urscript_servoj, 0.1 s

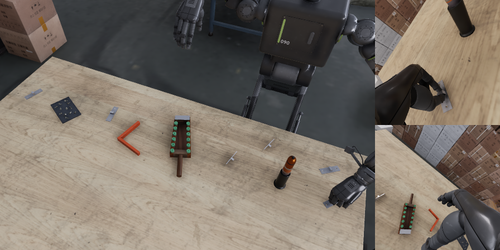R joints 13 116 20 120 -72 72 -143, 354 -339 473, 0 0 -100, 100 0 0, 96, tips 15 -12 123, 21 106 124, 4 106 125, -13 107 122, -28 104 102. L joints 32 52 -42 83 72 -47 -27, 505 326 18, 3 3 -100, -79 62 -1, 0, tips 16 -38 124, 16 -55 126, 6 -44 67, -10 -41 59, -22 -41 54. Torso joints 319. Base. Camera 1196 2 1083, -59 -25 -77, -40 92 1
servoj([0.2278, 2.0295, 0.3525, 2.0871, -1.2611, 1.2616, -2.4917]) # right
rq_move(0) # right
set_thumb([0.015, -0.012, 0.123]) # right
set_index([0.021, 0.106, 0.124]) # right
set_middle([0.004, 0.106, 0.125]) # right
set_ring([-0.013, 0.107, 0.122]) # right
set_little([-0.028, 0.104, 0.102]) # right
servoj([0.5565, 0.9124, -0.7292, 1.4521, 1.2637, -0.8125, -0.4703]) # left
rq_move(255) # left
set_thumb([0.016, -0.038, 0.124]) # left
set_index([0.016, -0.055, 0.126]) # left
set_middle([0.006, -0.044, 0.067]) # left
set_ring([-0.010, -0.041, 0.059]) # left
set_little([-0.022, -0.041, 0.054]) # left
set_torso([0.319])
set_base([0.000, 0.000, 0.0000])

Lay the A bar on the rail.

servoj([0.5696, 0.9034, -0.7234, 1.4214, 1.3171, -0.8403, -0.5018]) # left
set_thumb([0.016, -0.045, 0.123]) # left
set_index([0.017, -0.048, 0.124]) # left
set_ring([-0.010, -0.041, 0.060]) # left
set_little([-0.021, -0.040, 0.054]) # left
set_base([0.000, 0.000, 0.0002])
